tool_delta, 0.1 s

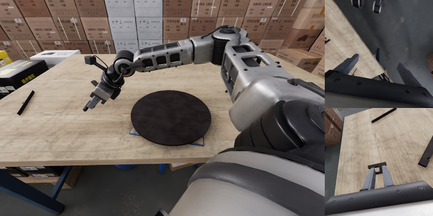R -256 289 375, -71 71 0, 1 0 100, 20. L -474 44 75, -1 100 0, -69 0 -72, 110. Base. Head -46 40. Camera 354, 0 64 77, 100 0 0

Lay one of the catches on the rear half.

R503500497500500500491 L500500496 B500500500
